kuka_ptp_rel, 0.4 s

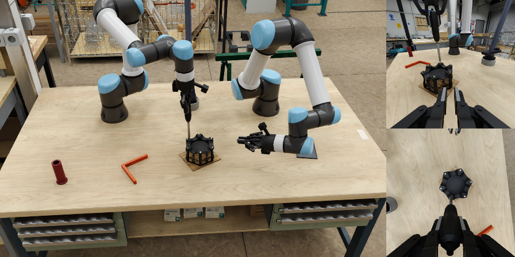R joints 31 3 96 98 87 -45, 411 -33 282, -6 4 -100, 97 -24 -7, 28. L joints -14 27 105 61 46 13, 478 213 131, -49 -84 -24, -86 50 -2, 13. Camera 1720 -78 1168, -79 4 -61, 6 100 -1

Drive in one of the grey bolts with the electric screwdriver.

R: PTP_REL {A1 -3.47, A2 1.01, A3 -0.38, A4 -2.31, A5 -3.26, A6 -3.71}
R: GRIP(13.9)
